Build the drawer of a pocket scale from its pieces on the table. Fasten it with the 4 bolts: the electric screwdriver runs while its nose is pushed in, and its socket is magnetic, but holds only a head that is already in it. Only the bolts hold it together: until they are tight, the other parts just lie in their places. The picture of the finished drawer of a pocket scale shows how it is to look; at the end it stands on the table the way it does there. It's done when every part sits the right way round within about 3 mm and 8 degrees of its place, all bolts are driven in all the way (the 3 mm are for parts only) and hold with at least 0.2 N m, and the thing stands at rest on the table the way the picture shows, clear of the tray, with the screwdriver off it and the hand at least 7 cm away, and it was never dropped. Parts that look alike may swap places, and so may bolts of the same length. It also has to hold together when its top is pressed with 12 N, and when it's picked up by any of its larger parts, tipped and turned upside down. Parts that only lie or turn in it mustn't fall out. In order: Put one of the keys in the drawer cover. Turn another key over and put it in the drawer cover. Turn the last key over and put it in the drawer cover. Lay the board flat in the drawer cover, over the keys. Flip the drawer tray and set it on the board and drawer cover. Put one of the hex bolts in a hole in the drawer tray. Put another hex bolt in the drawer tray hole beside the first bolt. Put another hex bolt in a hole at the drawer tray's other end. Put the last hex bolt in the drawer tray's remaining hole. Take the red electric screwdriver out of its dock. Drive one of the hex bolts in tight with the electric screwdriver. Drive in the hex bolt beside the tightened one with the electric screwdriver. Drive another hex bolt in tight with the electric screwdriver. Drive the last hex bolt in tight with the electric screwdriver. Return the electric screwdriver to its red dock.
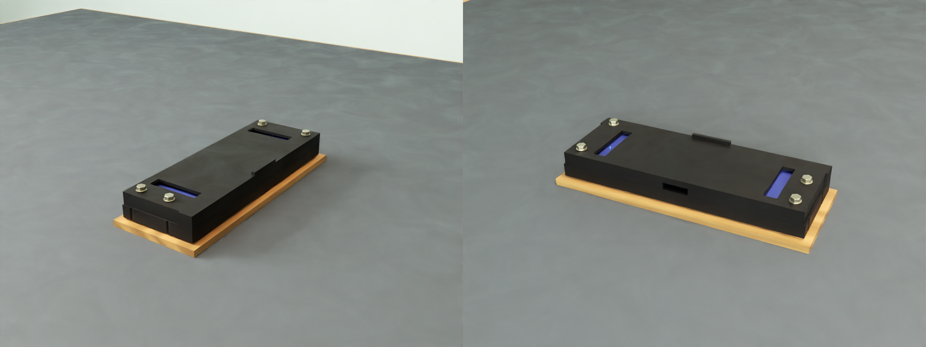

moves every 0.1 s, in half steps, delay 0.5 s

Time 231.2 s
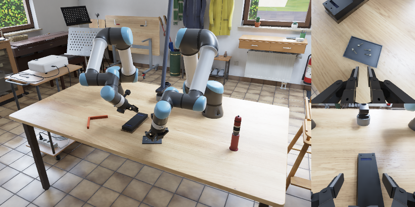C526 R460686597533574559588498453085 L496695531485588545595500531020

R500500500
hold
hold
hold
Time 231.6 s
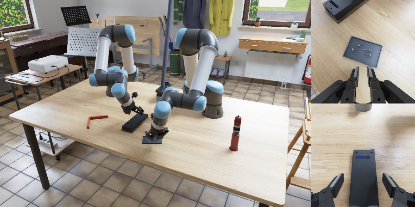C526 R464692598526582552589500455085 L496695531486588545595500531020

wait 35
L498500501
L497500504502504499500
L497502506506510499500
L491502509511518499500
L489502513514524497500
L486502516516528496500
L486502516519532497500
